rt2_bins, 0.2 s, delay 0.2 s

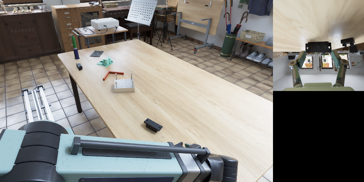R 523 28 801, 7 83 -55, -100 8 0, 78. Base. Camera 95 -276 1428, 47 69 -55, 83 -55 1

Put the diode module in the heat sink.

0 128 128 126 131 127 128 48 128 128 128
